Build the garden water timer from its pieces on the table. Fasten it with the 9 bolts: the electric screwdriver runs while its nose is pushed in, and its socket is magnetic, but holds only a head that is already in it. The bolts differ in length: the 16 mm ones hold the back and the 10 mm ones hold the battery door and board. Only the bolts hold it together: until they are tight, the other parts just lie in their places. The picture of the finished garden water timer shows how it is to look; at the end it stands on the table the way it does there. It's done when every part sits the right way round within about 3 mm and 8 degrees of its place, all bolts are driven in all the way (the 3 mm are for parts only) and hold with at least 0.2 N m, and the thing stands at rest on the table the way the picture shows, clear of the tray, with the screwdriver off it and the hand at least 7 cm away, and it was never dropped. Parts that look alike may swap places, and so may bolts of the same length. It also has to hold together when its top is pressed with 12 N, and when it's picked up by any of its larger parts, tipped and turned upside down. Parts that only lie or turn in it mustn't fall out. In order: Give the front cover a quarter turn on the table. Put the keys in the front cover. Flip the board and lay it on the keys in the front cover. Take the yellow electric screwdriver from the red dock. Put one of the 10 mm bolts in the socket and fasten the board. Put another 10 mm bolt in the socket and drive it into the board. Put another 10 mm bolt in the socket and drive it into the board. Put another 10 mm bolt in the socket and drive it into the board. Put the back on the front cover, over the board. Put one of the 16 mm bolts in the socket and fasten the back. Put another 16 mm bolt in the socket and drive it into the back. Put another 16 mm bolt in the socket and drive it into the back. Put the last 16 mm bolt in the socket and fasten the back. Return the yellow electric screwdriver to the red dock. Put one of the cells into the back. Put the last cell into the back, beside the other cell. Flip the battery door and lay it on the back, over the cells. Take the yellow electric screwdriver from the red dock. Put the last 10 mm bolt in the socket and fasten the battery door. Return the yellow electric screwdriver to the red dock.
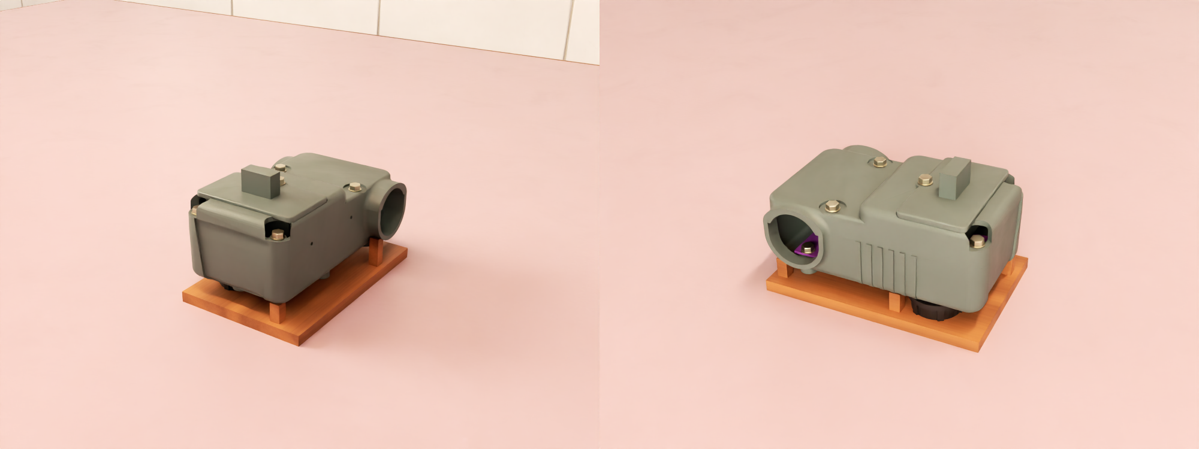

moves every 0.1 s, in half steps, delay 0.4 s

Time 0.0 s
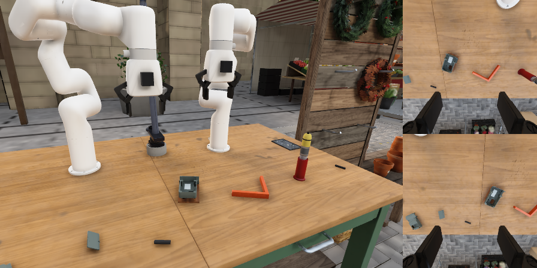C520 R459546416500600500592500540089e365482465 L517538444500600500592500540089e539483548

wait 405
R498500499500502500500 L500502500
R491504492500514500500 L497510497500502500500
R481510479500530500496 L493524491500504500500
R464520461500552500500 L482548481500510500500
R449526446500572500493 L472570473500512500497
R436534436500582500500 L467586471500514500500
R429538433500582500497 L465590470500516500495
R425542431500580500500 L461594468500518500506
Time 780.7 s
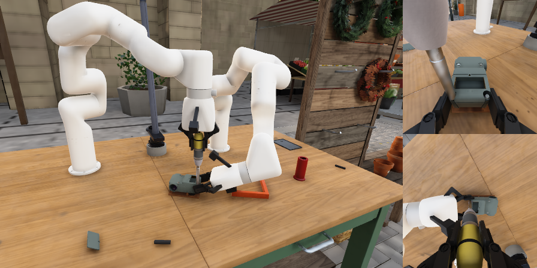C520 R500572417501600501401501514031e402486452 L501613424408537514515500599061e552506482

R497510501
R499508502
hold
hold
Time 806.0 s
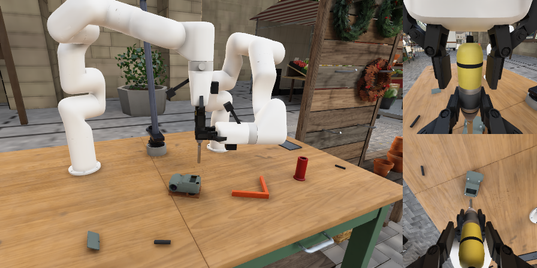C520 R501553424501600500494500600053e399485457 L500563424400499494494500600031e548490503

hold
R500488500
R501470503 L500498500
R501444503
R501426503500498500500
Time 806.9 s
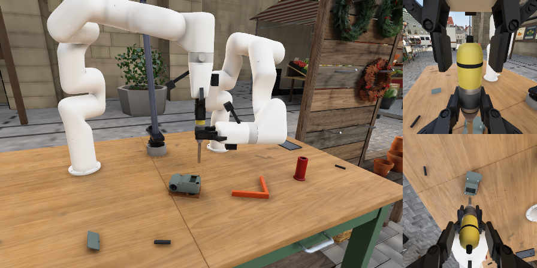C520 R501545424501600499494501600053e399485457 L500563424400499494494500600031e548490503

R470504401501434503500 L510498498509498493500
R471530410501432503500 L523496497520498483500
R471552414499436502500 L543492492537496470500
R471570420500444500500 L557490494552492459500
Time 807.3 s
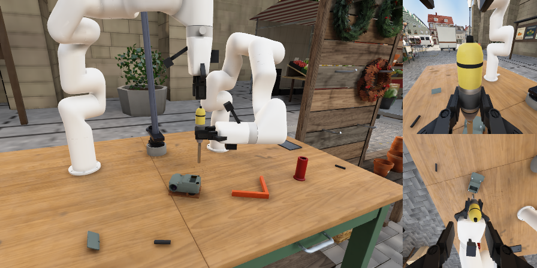C520 R499530418502600499478501598053e400485456 L500563424400499494494500600031e548490503

R470584427500448500500 L569484490560486450500
R474586433500454500500 L574482490564480447500
R479592443500458500500 L575482493562472446500
R476598444498462499500 L578484494558466444500
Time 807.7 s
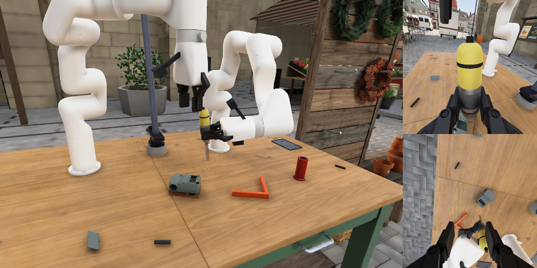C520 R493537399500600500435500576053e401486450 L507562423402516493489480597031e545487507

R477598451498464499500 L578486494554460445500
R480598459498466499500 L578486496551456446500
R480606461500468500500 L580486495546448443500
R480604461498470499500 L578490494539446443500
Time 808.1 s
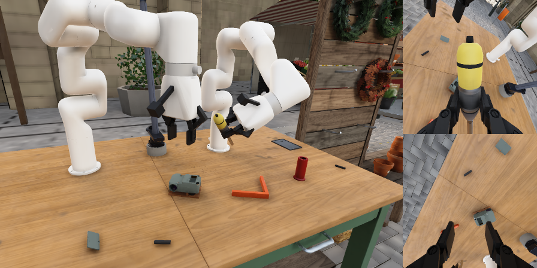C520 R488557385500600501414499550053e401487446 L523559422417555494460448575031e538483515

R481604464498470499500 L577492498532442444500
R481602464499472497500 L575496503529440443500
R481598468501476498500 L575496508524438443500
R482592475500478500500 L574496510522438442500
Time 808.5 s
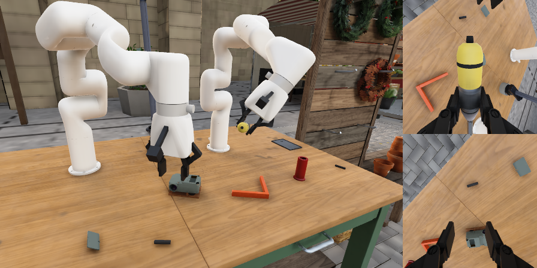C520 R484578376499600501404499527053e402490441 L540557421447585496419452534031e533482520

R487568484498482499500 L579496514516438442500
R489544489498490499500 L574498516514440441500
R494520493498496499500 L572500520511440439500
L569504523507440438500
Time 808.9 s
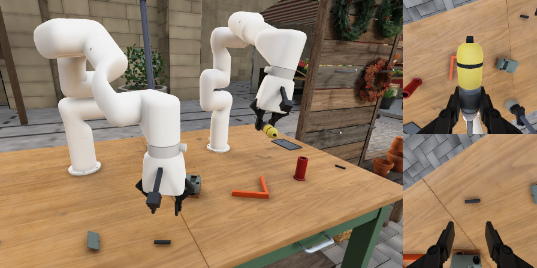C520 R480599368500600501400500508053e406495433 L556556422487599500402487485031e531481523

L566510528502440434500
L565514532498442432500
L562516537494448432500
L566518545489450428500
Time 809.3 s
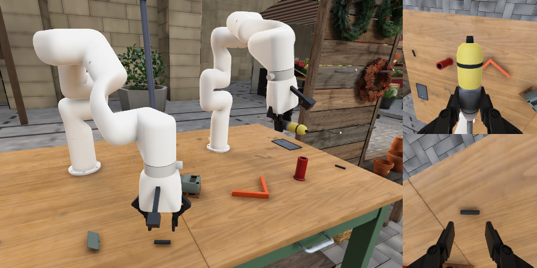C520 R478608366500600501400500500053e407498429 L572555426527596513423529443031e530482522

L562518548486456425500
L561516552481460422500
L558516553476468423500
L555516554474474422500
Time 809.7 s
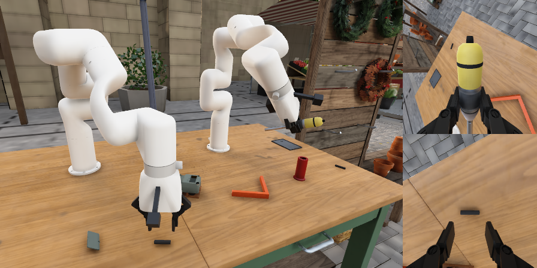C520 R478608366500600500400500500053e407498429 L587558434560575529474552419031e532482518

L552516557473480421500
L548516555473486421500
L536532543478492439500
L521556528488498462500
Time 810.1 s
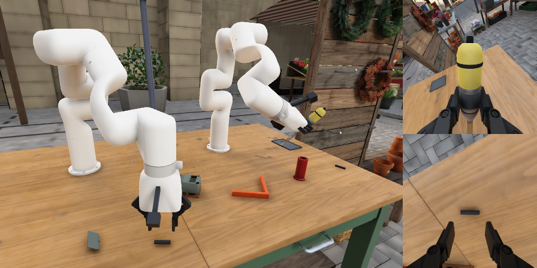C520 R478608366500600500400500500053e407498429 L600561444583539540525537411031e535484512

L509570515495500481500
L505576509
L500570500
L498572499e527538457
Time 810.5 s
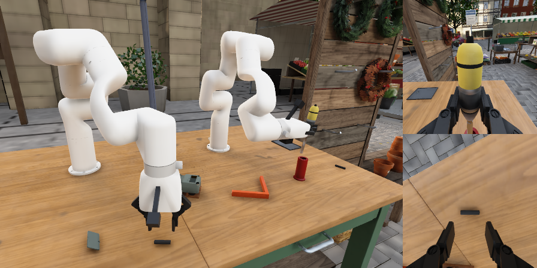C520 R478608366500600500400500500053e407498429 L609566454590505544544503410031e540488502

L499560502
L499544502
L496528498
L500516500
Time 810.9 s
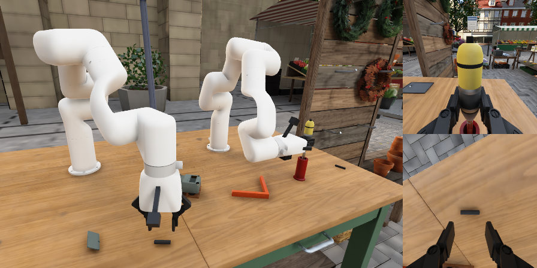C520 R478608366500600500400500500053e407498429 L609582455590500544544499410031e545496491

L501510498
L500510500
hold
L500502500
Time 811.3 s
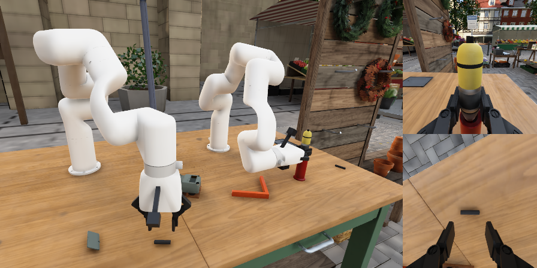C520 R478608366500600500400500500053e407498429 L609591455590500544544500410031e549501485

hold
hold
hold
hold
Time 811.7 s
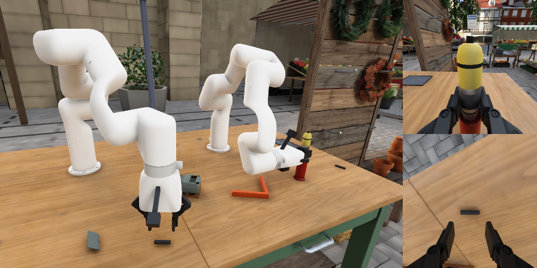C520 R478608366500600500400500500053e407498429 L609592455590500544544499410031e549503484

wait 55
L500500500500500500523
hold
hold
hold
hold
hold
hold
hold
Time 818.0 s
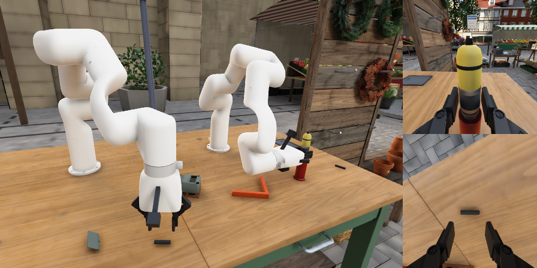C520 R478608366500600500400500500053e407498429 L609592455590500544544499410045e549503484

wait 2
L493500497
L480500491
L460500481
L445498470502500501500
L458496456507500509500
L506496444519502528500
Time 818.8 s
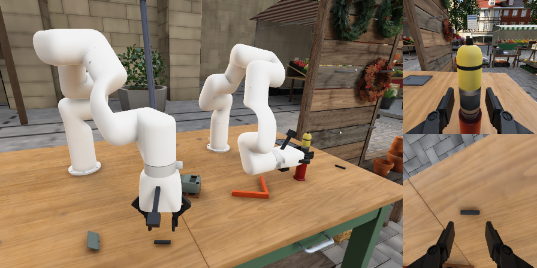C520 R478608366500600500400500500053e407498429 L609592455590500544544500410054e549503484

L557494444530502541500
R500500500 L580494445537506551500
L589498449540512558500
L596500458541516561500
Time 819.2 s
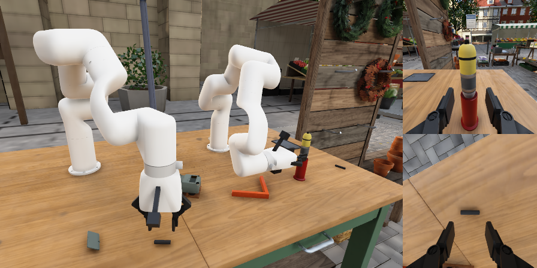C520 R478608366500600500400500500053e407498429 L600592449590502543543503410054e546504481

R500500500 L602504465543522564500e550492536
L599508470543530568500
L594510479541536567500
L593508491539540567500
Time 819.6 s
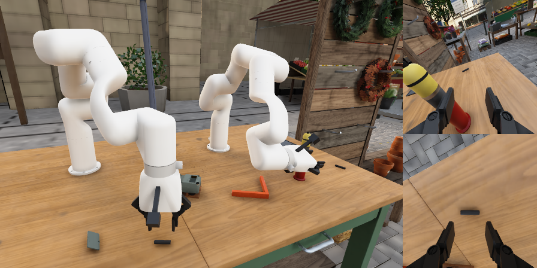C520 R478608366500600500400500501053e407498429 L613592437587523543532539414054e551502485

L591510506537546566500
L582512517534550564500
L572516526529554564500
L564518538524558560500
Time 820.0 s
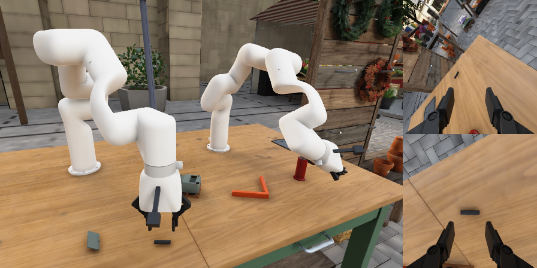C520 R478608366500600500400500500053e407498429 L633593430578550538489571430054e561502491

L556518552521562559500e546504565
L552518568517566557500
L547520579512566553500
L538524585508570553500
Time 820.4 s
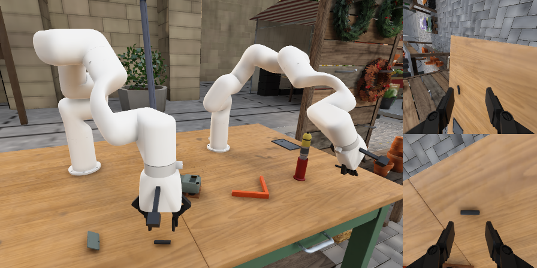C520 R478608366500600500400500500053e407498429 L650596433560574530436567463054e570503500

L532526594503570549500
L531520602497566542500e532518588
L521520598494562539500
L514520595493554532500
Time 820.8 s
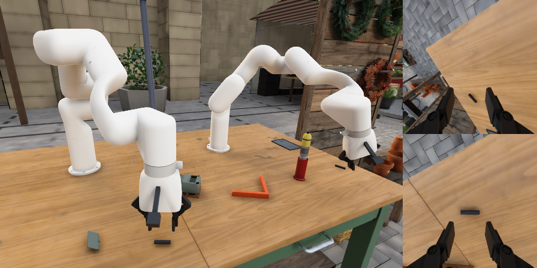C520 R478608366500600500400500500053e407498429 L661599446538591518407537509054e579504513

L508518579494546525500
L504514558495530517500
L500508530495516511500
L501502513498506506500
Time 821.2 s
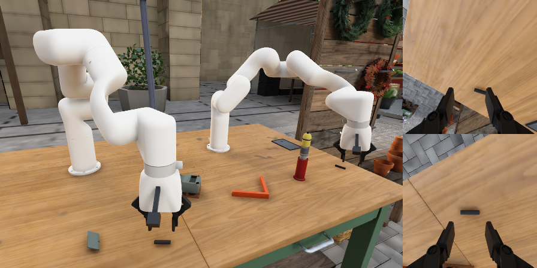C520 R478608366500600500400500500053e407498429 L666604466514599506416508554054e585507530

hold
hold
L502500501
hold
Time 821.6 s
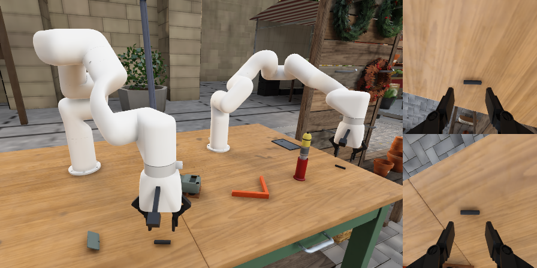C520 R478608366500600500400500500053e407498429 L667606478501600500431501572054e587510540

hold
hold
hold
hold
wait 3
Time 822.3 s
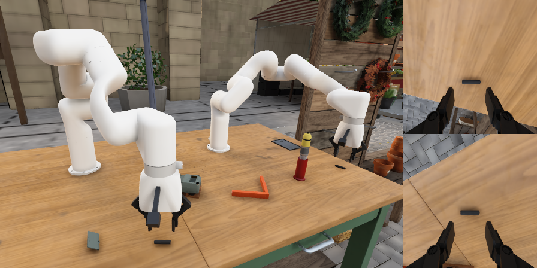C520 R478608366500600500400500500053e407498429 L668607479500600500432500573054e587510540

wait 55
L501504503
L503516508
L505530513500502500500
L505540513
L505542509500502500500
L503536503
L500524500
hold
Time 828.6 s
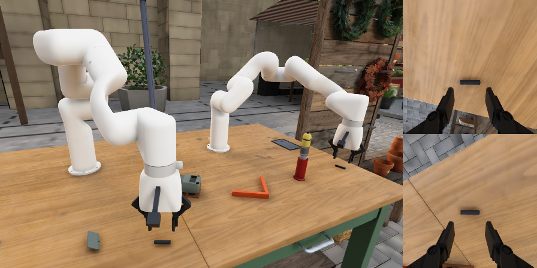C520 R478608366500600500400500500053e407498429 L668611481500600500432500573054e588511540

hold
hold
L500500500500500500480
hold
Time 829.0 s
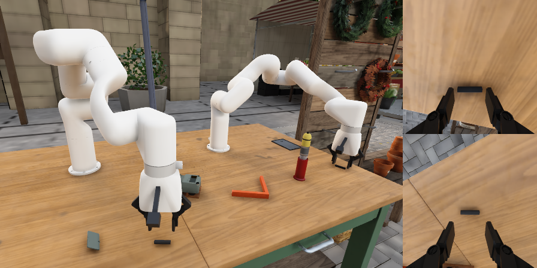C520 R478608366500600500400500500053e407498429 L669617481500600500433500574054e590514540

hold
hold
hold
hold
hold
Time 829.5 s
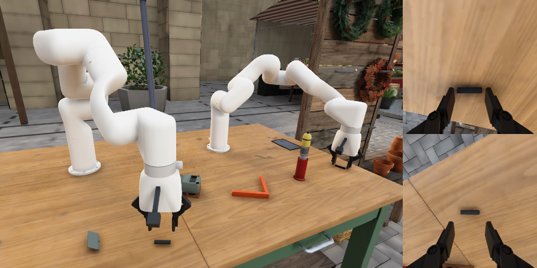C520 R478608366500600500400500500053e407498429 L669618481500600500433500574049e590515540

hold
L500500500500500500490
hold
hold
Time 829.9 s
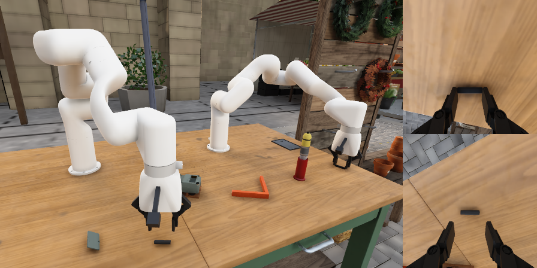C520 R478608366500600500400500500053e407498429 L669617481500600500433500574042e590515540

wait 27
L500498500
L500486500e497496507
L498468495500498500500
L491452481500486500500
L477448458500474500500
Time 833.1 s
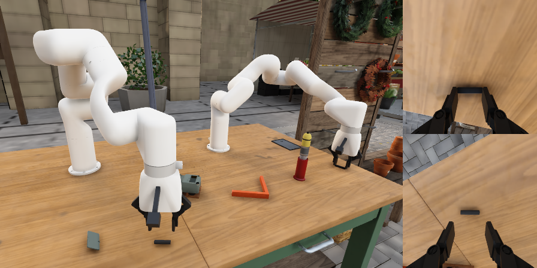C520 R478608366500600500400500500053e407498429 L669617481500600500433500574042e590515540

L460454435500460500500
L449462420500450500500
L443466415500444500500
L441468419500442500500
